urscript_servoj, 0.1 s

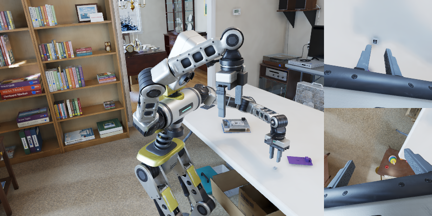R joints 148 24 -125 56 -44 115 -155, 442 -231 1277, 0 1 -100, -1 100 1, 110. L joints 58 48 -62 93 -110 95 -71, 470 261 823, -1 0 -100, -93 35 1, 30. Torso joints 367. Base. Camera 755 -923 1580, -61 70 -37, 77 63 -8
servoj([2.5907, 0.4213, -2.1835, 0.9777, -0.7619, 2.0016, -2.7016]) # right
rq_move(0) # right
servoj([1.0160, 0.8294, -1.0762, 1.6260, -1.9268, 1.6582, -1.2441]) # left
rq_move(186) # left
set_torso([0.367])
set_base([0.000, 0.000, 0.0000])

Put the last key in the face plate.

servoj([1.0091, 0.8037, -1.0888, 1.5969, -1.9472, 1.6345, -1.2558]) # left
